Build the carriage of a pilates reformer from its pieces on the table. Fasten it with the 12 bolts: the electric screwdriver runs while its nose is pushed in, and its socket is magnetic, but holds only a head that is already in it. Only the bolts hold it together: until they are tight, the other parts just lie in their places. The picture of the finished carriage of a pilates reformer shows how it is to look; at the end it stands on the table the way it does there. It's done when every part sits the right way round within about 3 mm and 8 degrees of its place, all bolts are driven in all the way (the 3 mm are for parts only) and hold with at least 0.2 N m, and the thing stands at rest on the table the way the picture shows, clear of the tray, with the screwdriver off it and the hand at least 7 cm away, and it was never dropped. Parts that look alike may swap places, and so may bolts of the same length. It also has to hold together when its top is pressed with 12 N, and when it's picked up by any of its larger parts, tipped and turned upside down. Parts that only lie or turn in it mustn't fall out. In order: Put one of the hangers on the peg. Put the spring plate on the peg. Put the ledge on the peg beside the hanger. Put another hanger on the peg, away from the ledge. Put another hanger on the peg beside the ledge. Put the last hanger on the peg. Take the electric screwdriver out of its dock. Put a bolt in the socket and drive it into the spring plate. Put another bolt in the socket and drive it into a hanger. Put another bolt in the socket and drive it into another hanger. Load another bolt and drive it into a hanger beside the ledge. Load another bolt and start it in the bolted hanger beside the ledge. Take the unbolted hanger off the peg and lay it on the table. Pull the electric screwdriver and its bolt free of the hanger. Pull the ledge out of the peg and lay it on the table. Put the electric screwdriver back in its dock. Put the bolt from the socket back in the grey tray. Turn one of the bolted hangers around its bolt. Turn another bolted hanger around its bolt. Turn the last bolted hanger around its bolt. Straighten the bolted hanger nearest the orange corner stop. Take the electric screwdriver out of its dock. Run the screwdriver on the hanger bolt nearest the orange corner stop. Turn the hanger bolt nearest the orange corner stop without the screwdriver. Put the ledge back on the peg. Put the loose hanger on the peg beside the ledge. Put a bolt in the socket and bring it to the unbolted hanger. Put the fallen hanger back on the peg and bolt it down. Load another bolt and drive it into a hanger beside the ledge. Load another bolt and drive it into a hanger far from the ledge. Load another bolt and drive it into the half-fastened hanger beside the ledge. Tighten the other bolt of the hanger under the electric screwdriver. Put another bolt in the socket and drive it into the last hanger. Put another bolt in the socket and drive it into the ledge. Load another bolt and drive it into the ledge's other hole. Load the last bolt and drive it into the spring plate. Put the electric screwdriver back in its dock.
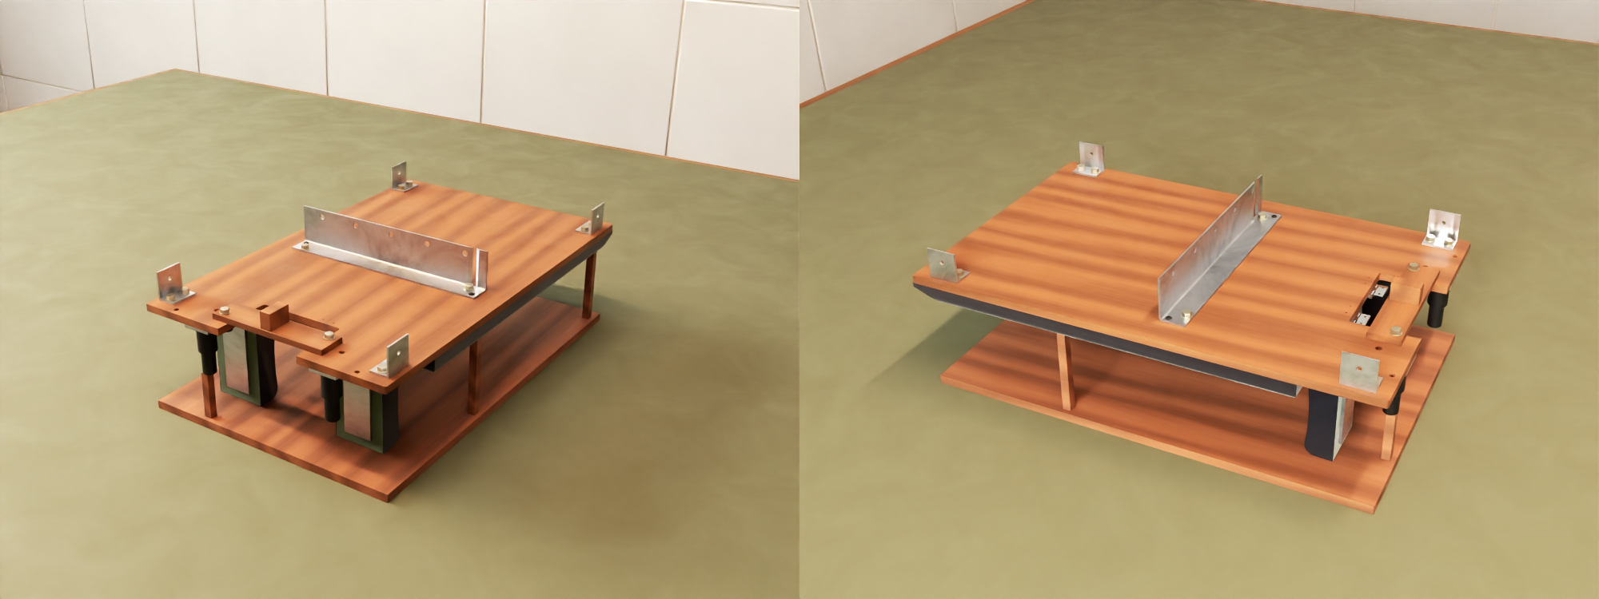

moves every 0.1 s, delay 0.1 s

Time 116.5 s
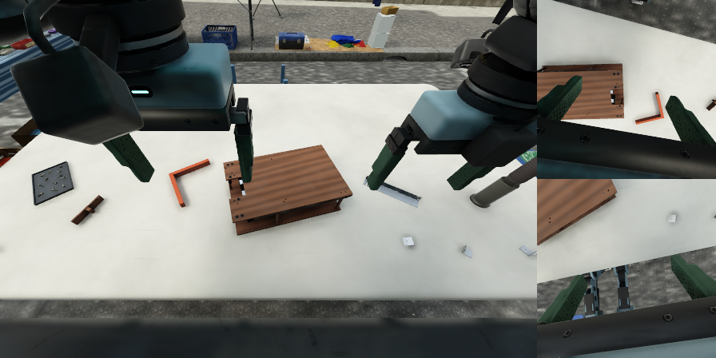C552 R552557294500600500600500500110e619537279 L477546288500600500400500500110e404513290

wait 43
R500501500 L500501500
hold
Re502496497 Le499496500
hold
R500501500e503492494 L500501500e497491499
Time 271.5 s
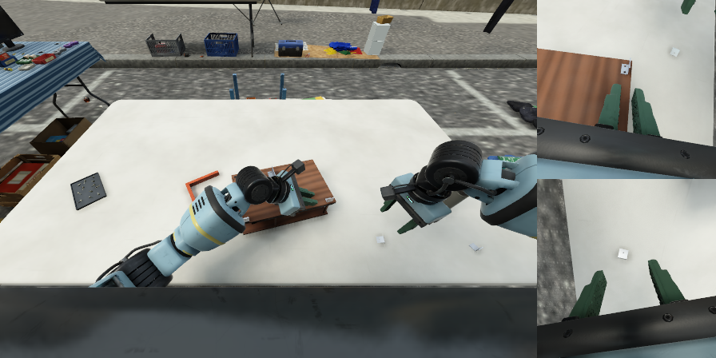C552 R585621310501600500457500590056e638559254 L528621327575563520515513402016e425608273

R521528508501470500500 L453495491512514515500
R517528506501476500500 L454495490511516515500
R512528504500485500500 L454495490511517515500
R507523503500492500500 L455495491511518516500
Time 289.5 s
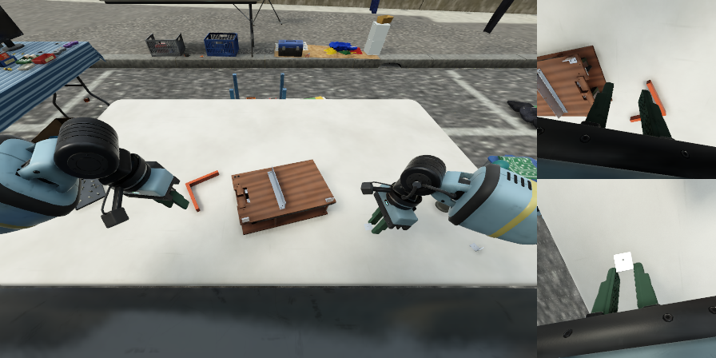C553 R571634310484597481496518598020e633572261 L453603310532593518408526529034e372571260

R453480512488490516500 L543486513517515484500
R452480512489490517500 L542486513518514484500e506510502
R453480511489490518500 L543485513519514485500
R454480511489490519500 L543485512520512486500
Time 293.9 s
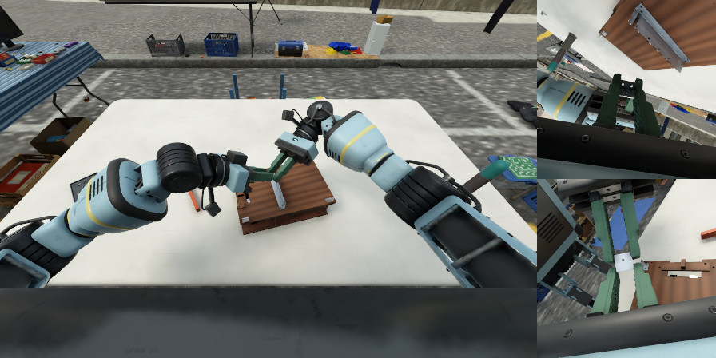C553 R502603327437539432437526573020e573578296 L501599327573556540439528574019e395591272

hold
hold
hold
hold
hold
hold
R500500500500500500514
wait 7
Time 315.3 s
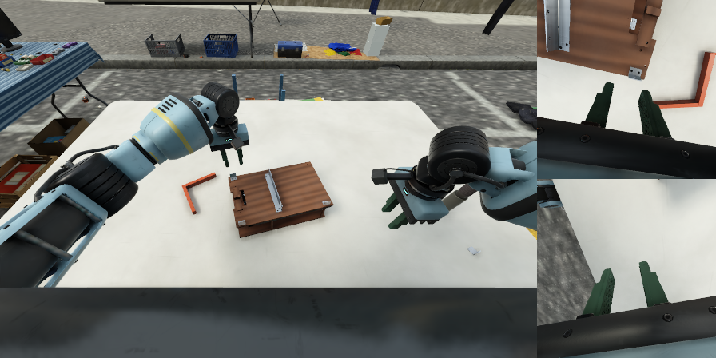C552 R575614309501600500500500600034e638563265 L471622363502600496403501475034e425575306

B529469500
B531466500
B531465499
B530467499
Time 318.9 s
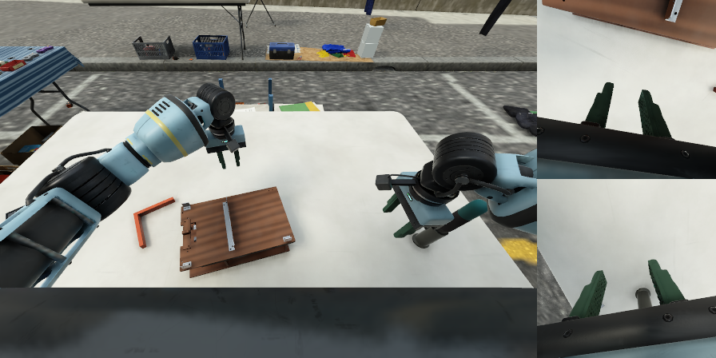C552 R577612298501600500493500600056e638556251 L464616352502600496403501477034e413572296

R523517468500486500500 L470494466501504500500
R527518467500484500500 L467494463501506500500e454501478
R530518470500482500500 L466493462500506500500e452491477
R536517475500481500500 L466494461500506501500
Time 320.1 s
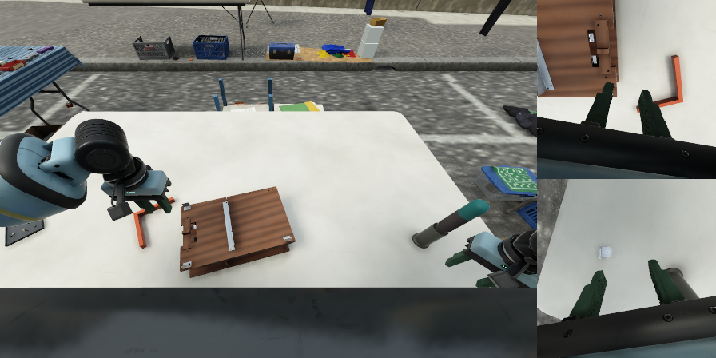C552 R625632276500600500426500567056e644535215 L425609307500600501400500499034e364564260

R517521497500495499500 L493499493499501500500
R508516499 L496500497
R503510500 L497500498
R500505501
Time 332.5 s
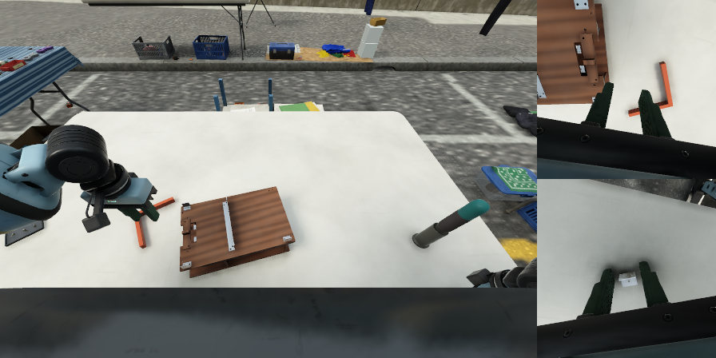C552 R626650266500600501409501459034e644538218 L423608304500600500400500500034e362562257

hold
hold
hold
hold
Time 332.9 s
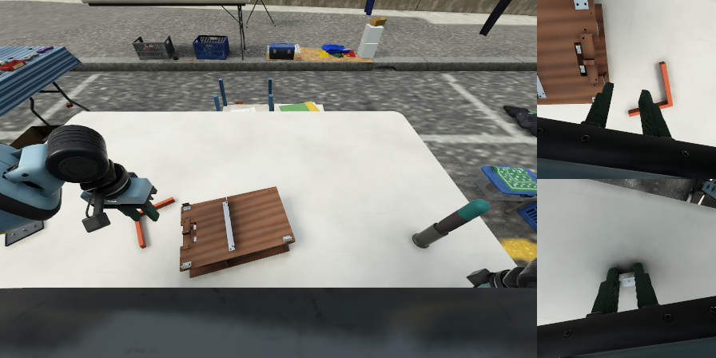C552 R626650266500600501409501459020e645538218 L423608304500600500400500500034e362562257

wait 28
R500497500 L503500501
R500491500 L508499503499499499500
R499482500 L516497507497498498500
R499473501 L524496510496498497500
R496464503 L534494513494496495500
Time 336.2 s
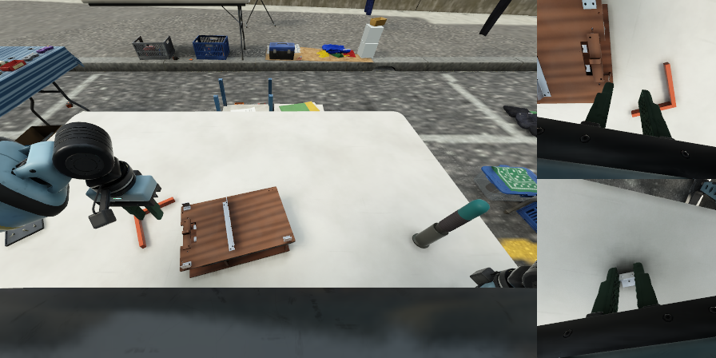C552 R625643266501600501409501459020e644534215 L429607307503600496400503498034e367565264

R493457505e496484481 L540493516492495493500
R490454506 L544491518490494491500
R488452507 L546491518489493491500
R486451507 L547490518487492490500e533501531
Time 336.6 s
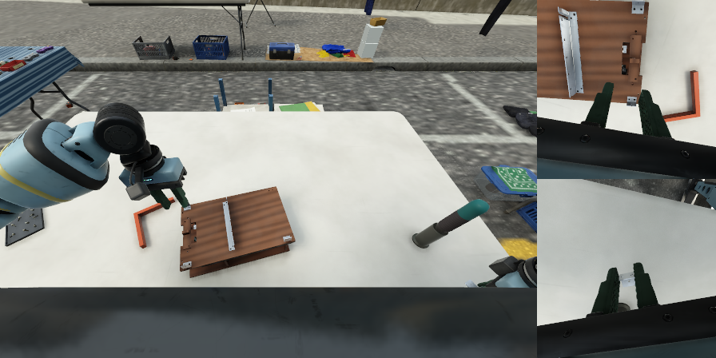C552 R622626268501600501409501459020e642527207 L445605313514598485401512490034e380570278

R486451508499500501500 L546490518486492490500e531494529
R485451509 L546490518486492490500
R483453510 L547491517485492490500
R476461514501500500500 L547490517485493490500
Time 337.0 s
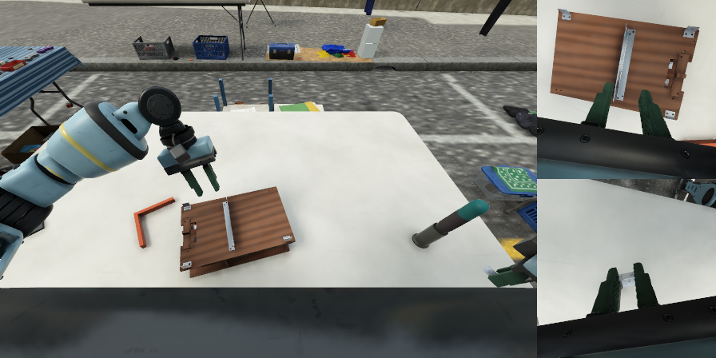C552 R615603272500600500409500459020e641525204 L468600322532588465407523472034e395569290

R468471520502499501500 L546490517485493491500
R460485524504498502500 L546490517485493492500
R456495527506497502500 L547490518485494492500
R454500528508497502500 L546490519486494492500
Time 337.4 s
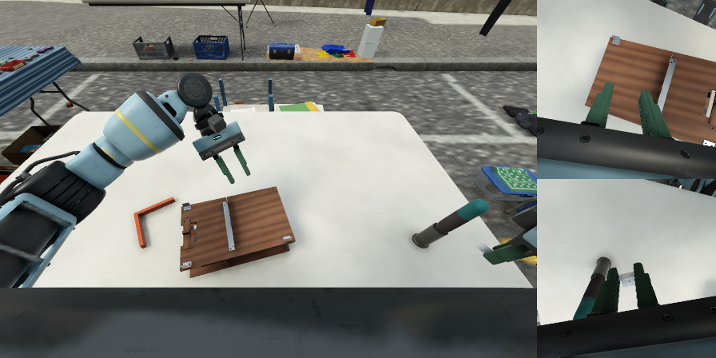C552 R599594282499600506410502457020e644533216 L488595329547573450413526458034e415570298

R455500528509497502500 L546490519487495493500
R456500526510496502500 L544492516488496495500
R457500525510496503500 L542494513490497496500
R456499525510496503500e490529546 L536500505494497497500
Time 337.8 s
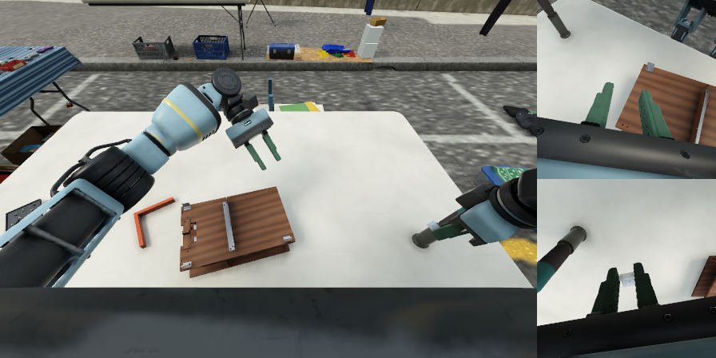C552 R580594293495598520412505452020e643547236 L507592336555558440418524448034e439564302

R456499526511496502500 L529506497497498498500
R455498527512496501500 L518509494
R454499528512496502500 L509506495
R455499528512495502500 L503504497500500500500e499500499
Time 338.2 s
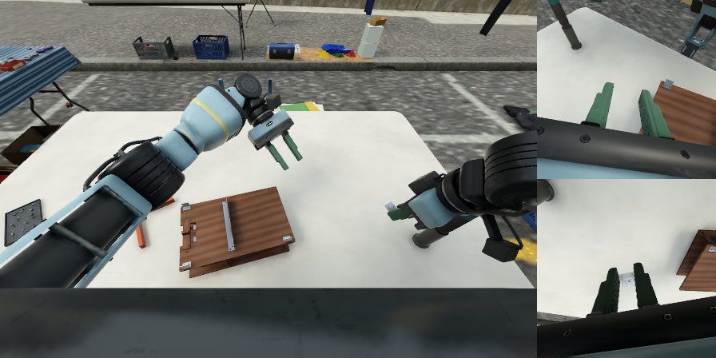C552 R561593306491593535415511449020e635559258 L516594336557555439419524446034e445565303

R456500527512496501500 L501502499
R455500527511496501500 L501500500
R455501527510496501500
R456504526510497501500
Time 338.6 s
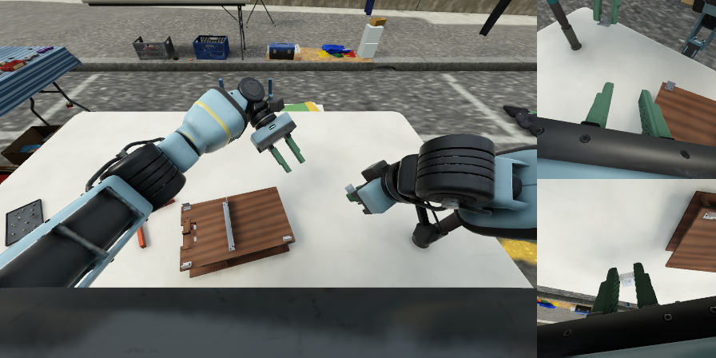C552 R544594315487587547418517446020e620569274 L517595334557555439419524446034e446565301

R458509524509498501500
R465512520507498500500
R473513516505498500500e478508513
R482510511
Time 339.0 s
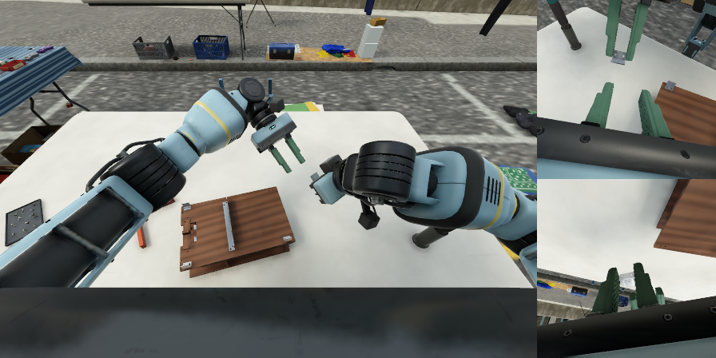C552 R527598325485581557419523446020e607575283 L517595334557555439419524446034e446565301

R490506506502499501500
R495503503
R498502502
hold
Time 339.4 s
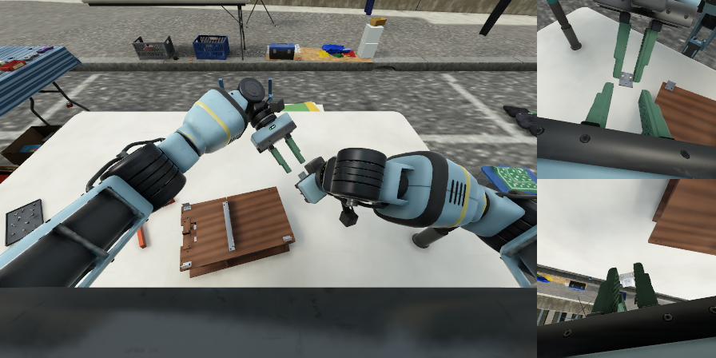C552 R523600328484579559420524445020e605576284 L517595334557555439419524446034e446565301

hold
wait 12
L501501499
L502502498500499501500
L503504497
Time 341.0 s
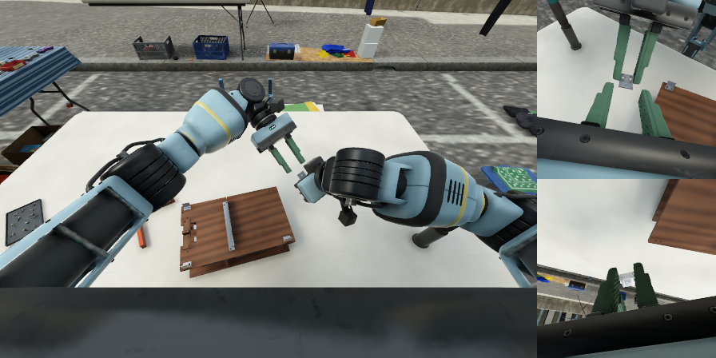C552 R523600328484579559420524445020e605576284 L517595334557555439420524445034e445566301

L504505496500499501500
L505506495
L506505494
L505505494
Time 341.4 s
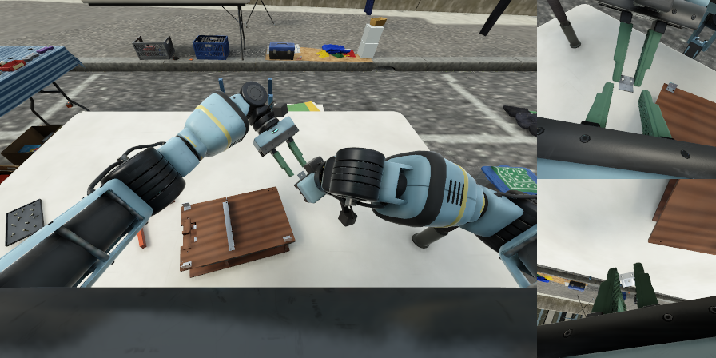C552 R523600328484579559420524445020e605576284 L519597331557556440420523445034e445568300

L504504496
L503502497
L502501498
hold
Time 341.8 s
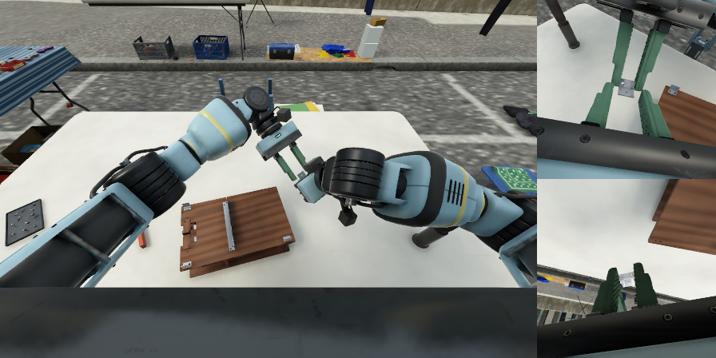C552 R523600328484579559420524445020e605576284 L520599330557556440420523445034e445569300

hold
L500500500500500500475
hold
hold
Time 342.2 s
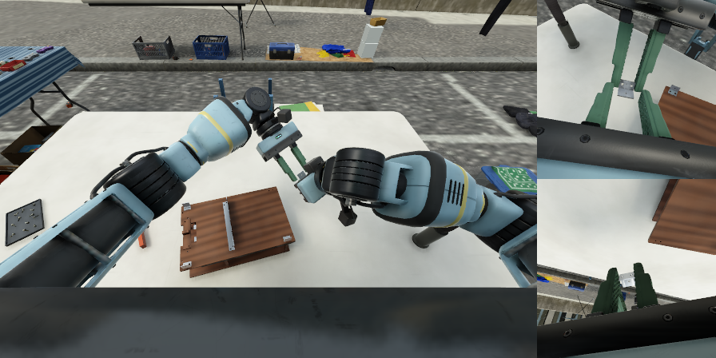C552 R523600328484579559420524445020e605576284 L520599330557556440420523445020e445569300

hold
hold
L500500500
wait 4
R500500500500500500514
hold
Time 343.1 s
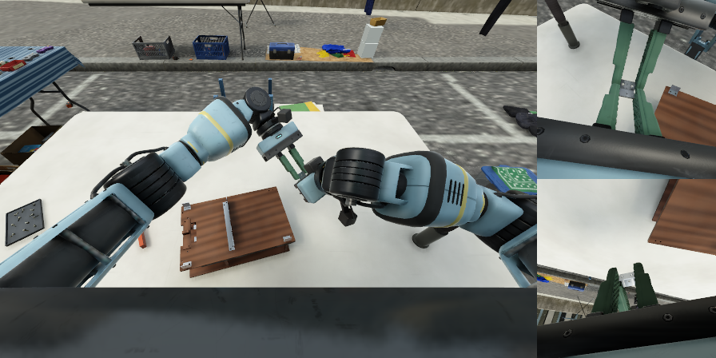C552 R523600328484579558420524445020e605576284 L520599330557556440420523445019e445569300

hold
hold
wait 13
R501499499 L499499502
R501495496 L496496504
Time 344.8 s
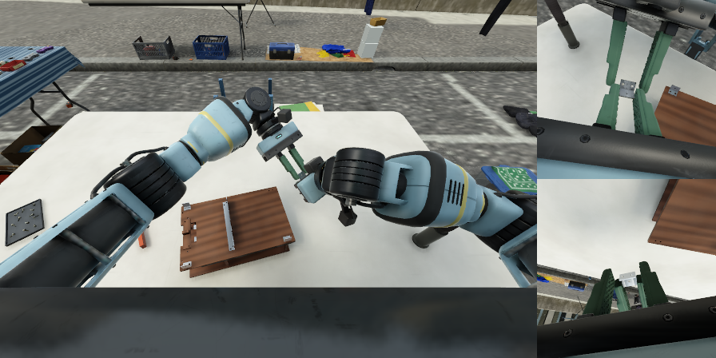C552 R523600327484580558420524445034e605576284 L520599331557556440420523445019e445569300

R503489491 L491497507503501502500
R506483486 L484504511508501505500
R514482481498497497500 L480513512515503510500
R525487478495492492500 L479521512522505515500
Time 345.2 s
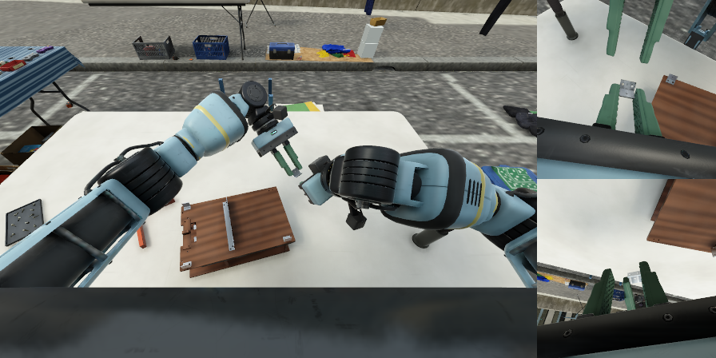C552 R526594322484580557421525444034e608573284 L514601334551567446417523449019e442567301

R535496479491487488500 L479525511526506519500
R539508482488483486500 L480527511528506520500
R540515486487480486500 L481527510528507521500e485492503
R540516488486478486500 L481526510526508521500
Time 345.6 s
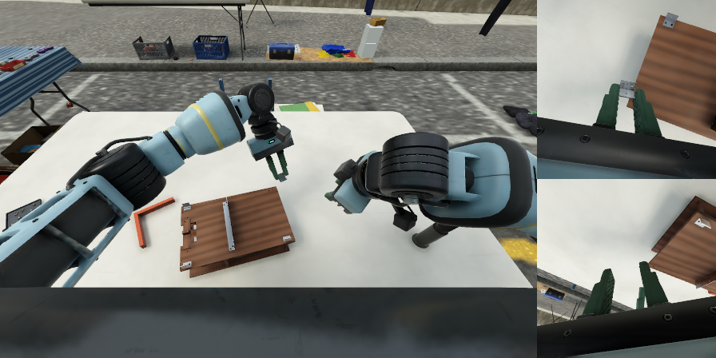C552 R542596314489590541443528423034e620566276 L506612339523594476407514466019e435564302

R539515488485478487500 L483525509522507519500
R538516488485477489500 L487524507516505514500
R538516488485477491500 L491521505510503509500
R539516488486478492500 L496515502
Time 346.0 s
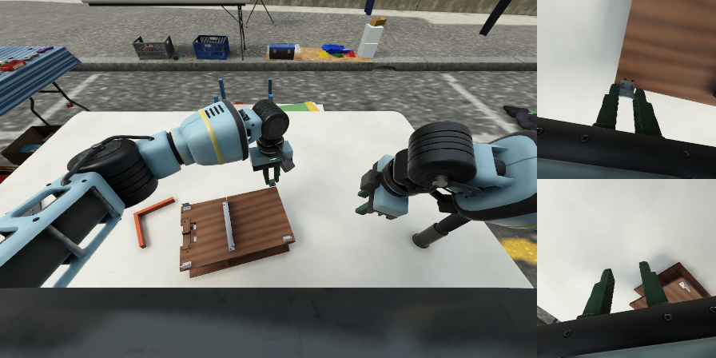C552 R558602310495598517476516404034e629561267 L500622344501600499403501475019e434564304

R535514489488482494500 L499508500
R530513490490486496500 L500504499
R522510493493491497500
R514506496496495498500
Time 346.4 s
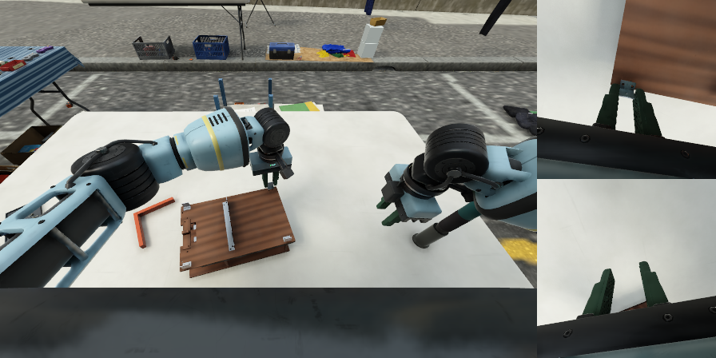C552 R572608306500600501498501400034e634559260 L500624344500600500403500476019e434565304

R507503498498497499500
R504501499
hold
hold
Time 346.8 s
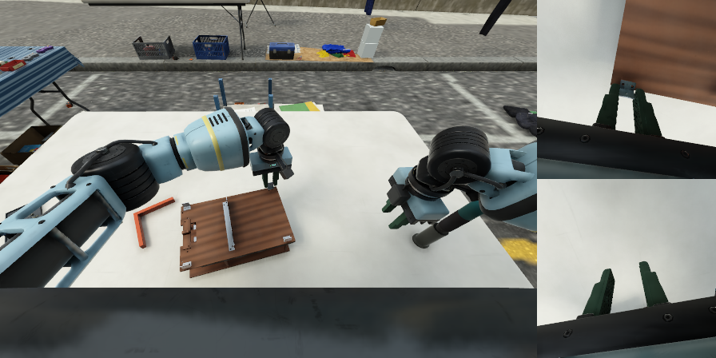C552 R573609305500600500500500400034e634559259 L500624344500600500403500476019e434565304

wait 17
L500501500
L500502501
L500503501
L500504501
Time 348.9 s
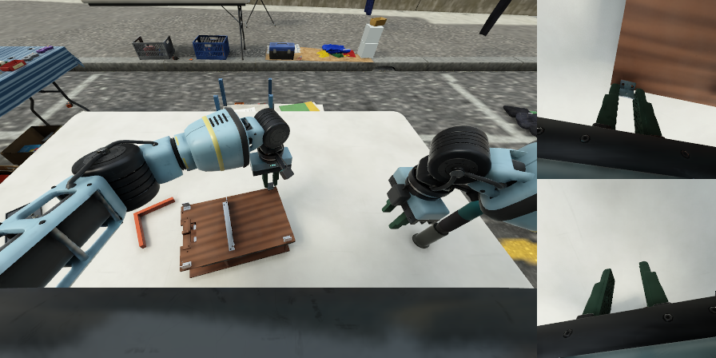C552 R573609305500600500500500400034e634559259 L500625344500600500403500476019e434565304

L500505500
L500505500500499500500
L500505500
L500504500
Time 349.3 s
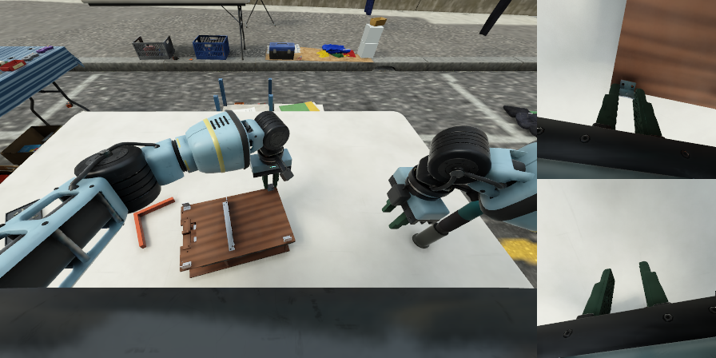C552 R573609305500600500500500400034e634559259 L500627344501600500403500475019e434566304

hold
L500501500
L500501500
hold
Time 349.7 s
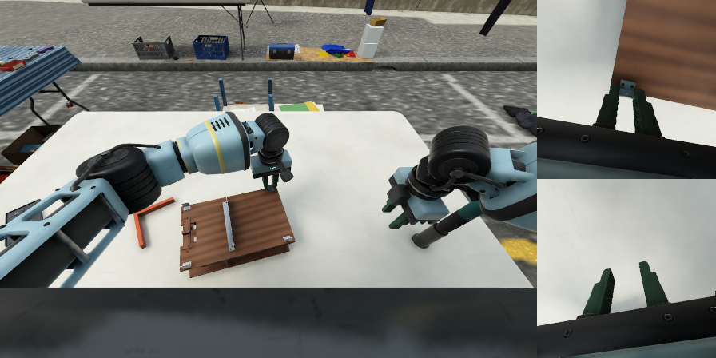C552 R573609305500600500500500400034e634559259 L500628344500600500403500475019e435567304

L500501500
hold
L500501500
L500501500
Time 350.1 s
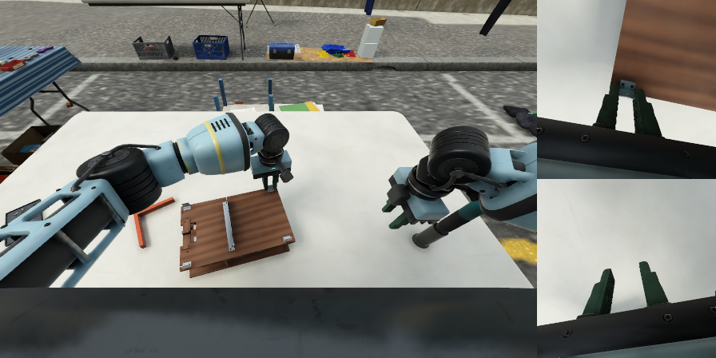C552 R573609305500600500500500400034e634559259 L500628344500600500403500475019e435567303

L500502500
hold
L500500500
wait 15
L500500500500500500515
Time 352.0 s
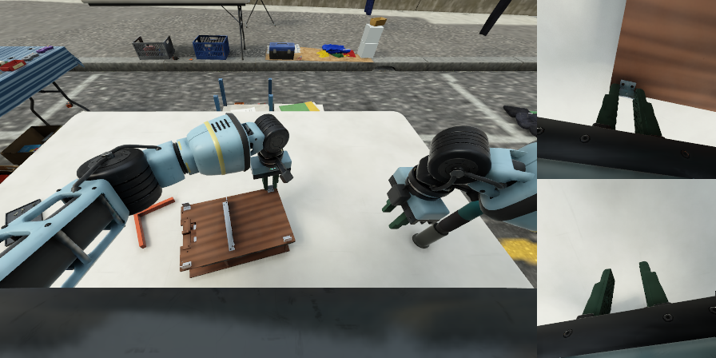C552 R573609305500600500500500400034e634559259 L500628344500600500403500475019e435567303

hold
hold
hold
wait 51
R502499500500500500528 L500498500
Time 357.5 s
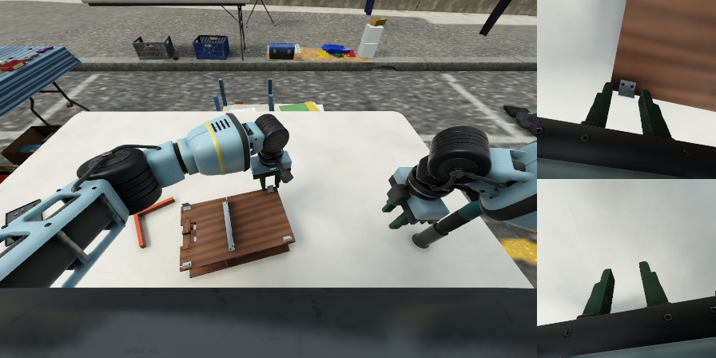C552 R573609305500600500500500400034e634559259 L500628344500600500403500475034e435567303

R505497500 L500494501
R511493501 L499487500
R519488501 L496479498
R528483500 L488475494499501500500
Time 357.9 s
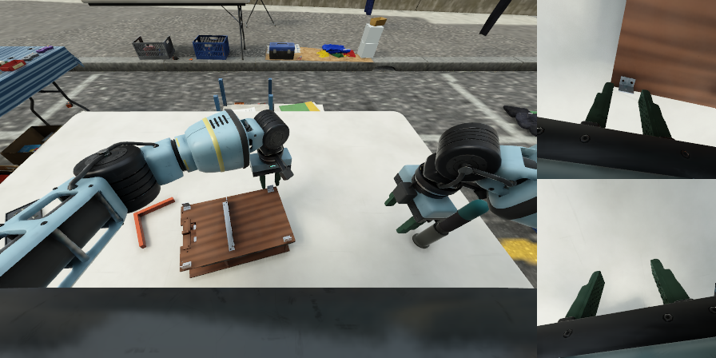C552 R580605306500600500500500400062e636557256 L499621344501600500403501475034e433565304

R536479501 L474477487499502500500
R539477501500505500500 L462483481500503500500
R537478502500515500500 L456490478500504500500e449496491
R534480502500525500500 L454494476500504500500
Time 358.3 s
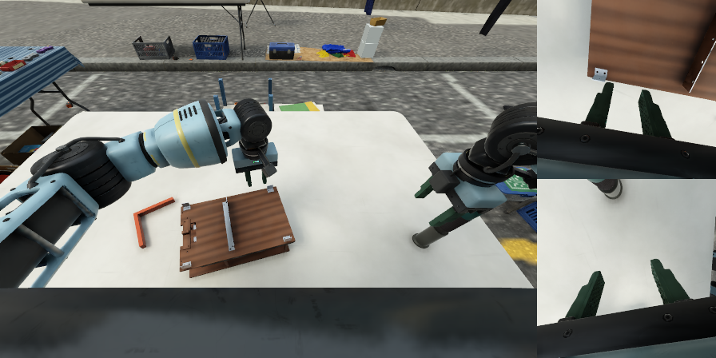C552 R594596306500600500490500400062e641550246 L485615337501600500402501479034e416562302

R530482502500531500500 L453495476499505500500
R527484501500533500500 L453496476499505500500
R525485501500534500500 L453496476499505501500
R525486501499533499500 L454495476499506501500
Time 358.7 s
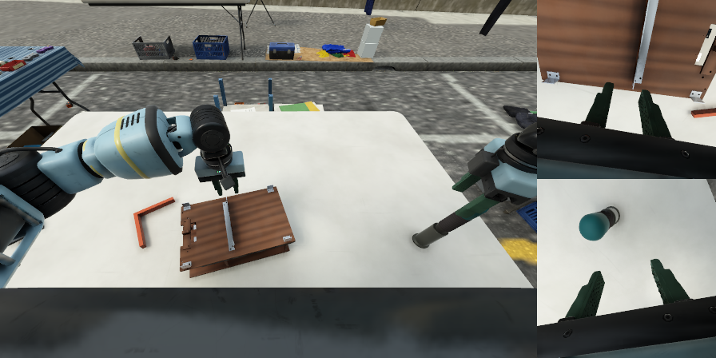C552 R607589305500600500440500420062e643546239 L462613324500600500401500487034e395562292

R526485501499532499500 L454495477500506500500e457492473
R525488501500528500500 L454496478500505500500
R524493500500521500500 L455496478499505500500
R520498500500513500500 L455496477499505500500
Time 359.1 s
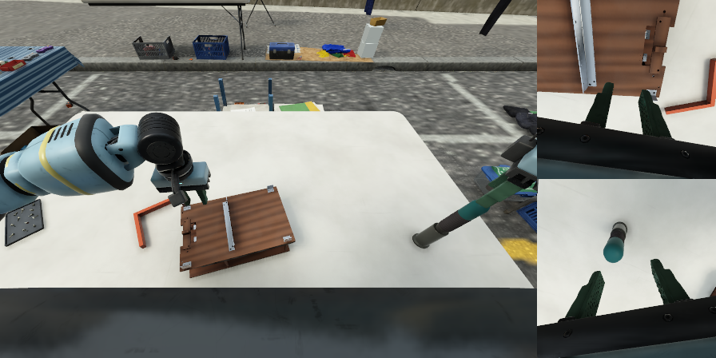C552 R617584307500600500416500445062e643544236 L445611317501600500400501495034e377559281

R511504500500506499500 L456496478499504501500
R503506500 L460495480500503501500
R500504500 L467496484500502500500
R500502500 L475498488
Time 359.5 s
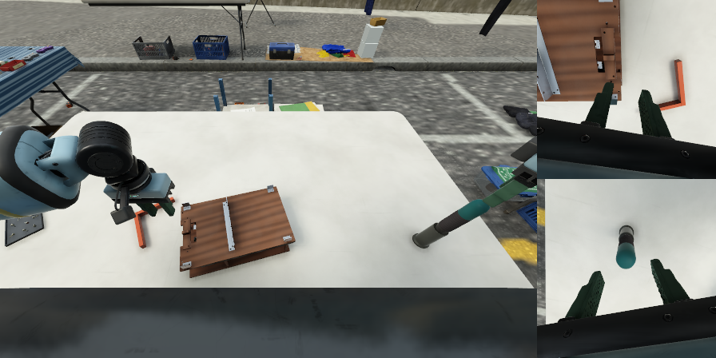C552 R620586307501600500413500450062e644544235 L428609309500600500400500500034e364555266

L485499493499501500500
L492499496
L496499498
hold
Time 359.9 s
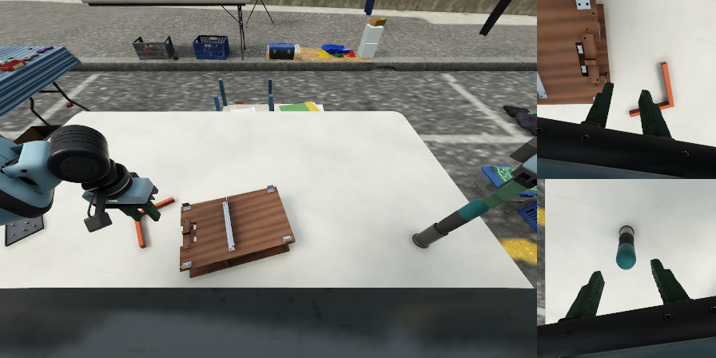C552 R620586307501600500413500450062e644544235 L423609307501600500400501501034e361554261

L499500500
hold
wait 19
R500502500
R500505500
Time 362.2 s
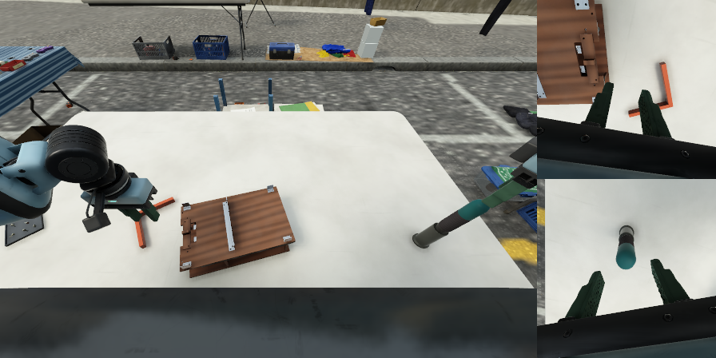C552 R620586307501600500413500450062e644544235 L423609307500600500400500500034e361554261

R500510500
R500515500
R500520500500500501500
R501524500
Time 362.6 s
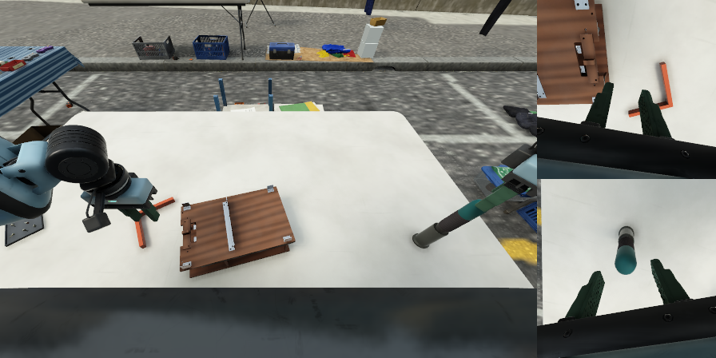C552 R620594307500600500413500450062e644544234 L423609307500600500400500500034e361554261

R501528500
R500530500
R500529500
R499528499
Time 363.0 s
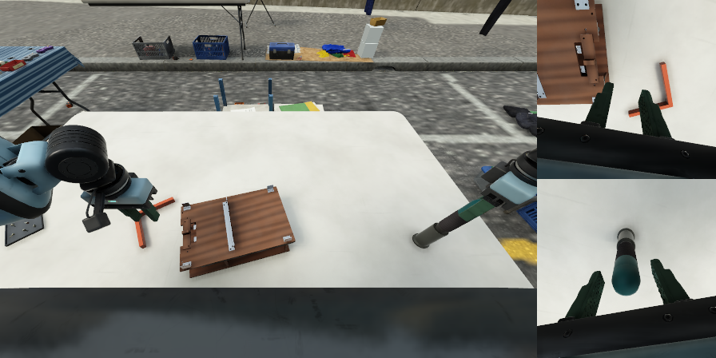C552 R620606307500600500413500450062e644546234 L423609307500600500400500500034e361554261

R499525500
R500520500
R500513500
R500507500
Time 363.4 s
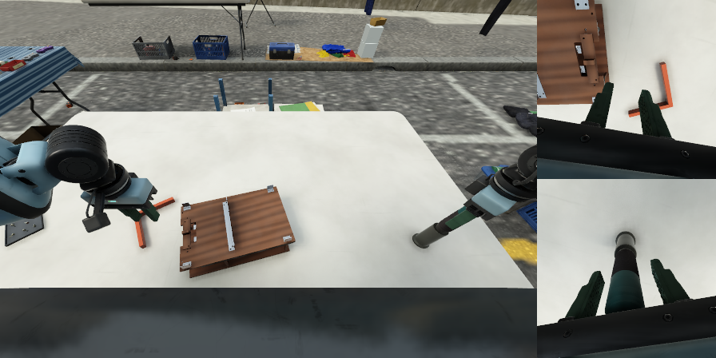C552 R620613307500600500414500450062e643547235 L423609307500600500400500500034e361554261

R500504500
R500502500
R500502500
R500502500500500500460
R500502499500500500460
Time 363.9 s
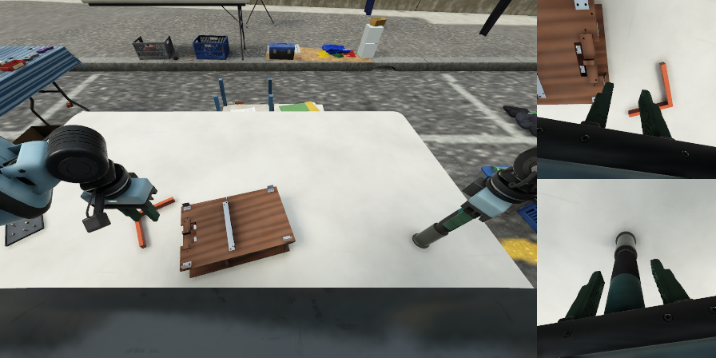C552 R620614307500600500414500450055e644548235 L423609307500600500400500500034e361554261

R500502499500500500460
R500502499500500500460
hold
hold
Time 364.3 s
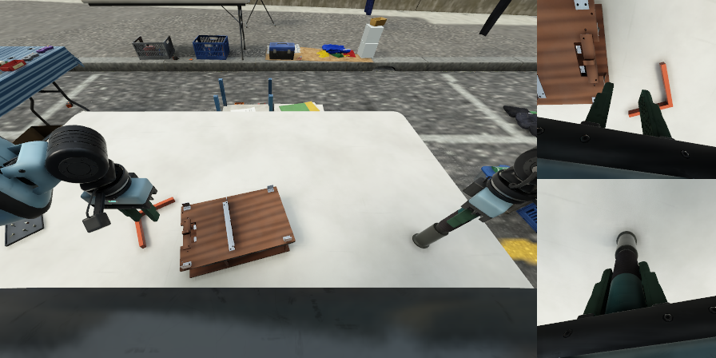C552 R620614307500600501413501450033e644547234 L423609307500600500400500500034e361554261

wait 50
R499501499
R499497499
R499490499
R499478499
R500466500
